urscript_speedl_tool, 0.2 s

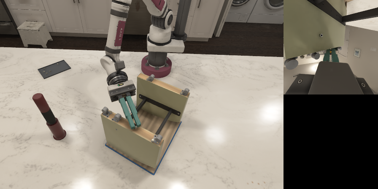R -5 412 281, 38 20 -90, 93 -5 37, 6. Camera 610, 3 72 69, 100 -4 0

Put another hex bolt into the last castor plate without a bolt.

speedl(in_tool([0.001, 0.001, -0.001, 0.00, 0.00, 0.00]), a=5)
rq_move(191)
